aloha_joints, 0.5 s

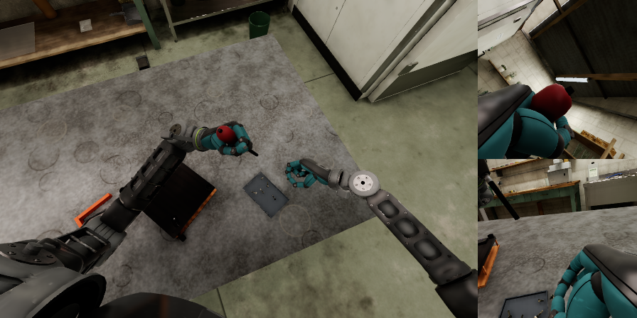R joints 48 48 -77 95 117 -38 -18, 443 -59 78, -46 52 -72, 71 70 5, 0, tips 18 41 106, 19 54 108, 6 45 63, -10 44 56. L joints -3 21 -9 113 131 -66 -8, 364 70 331, -54 -82 19, -79 42 -44, 0, tips 35 -62 103, 20 -36 70, 6 -35 69, -9 -31 64. Torso joints 359. Base. Camera 211 22 737, 33 14 -93, 40 -92 0
[-0.044, 0.360, -0.164, 1.975, 2.287, -1.144, -0.138, 0.00, 0.035, -0.062, 0.103, 0.020, -0.036, 0.070, 0.006, -0.035, 0.069, -0.009, -0.031, 0.064, 0.833, 0.837, -1.338, 1.651, 2.049, -0.663, -0.312, 0.00, 0.018, 0.041, 0.106, 0.019, 0.054, 0.108, 0.006, 0.045, 0.063, -0.010, 0.044, 0.056, 0.359, 0.000, 0.000, 0.000]

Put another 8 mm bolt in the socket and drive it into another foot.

[-0.067, 0.225, -0.352, 1.944, 2.199, -1.075, -0.336, 0.00, 0.035, -0.064, 0.103, 0.021, -0.046, 0.055, 0.006, -0.043, 0.058, -0.010, -0.042, 0.054, 0.680, 0.792, -1.185, 1.536, 2.404, -0.781, -0.462, 0.00, 0.019, 0.047, 0.103, 0.020, 0.049, 0.105, 0.006, 0.045, 0.063, -0.010, 0.044, 0.056, 0.358, 0.000, 0.000, 0.000]
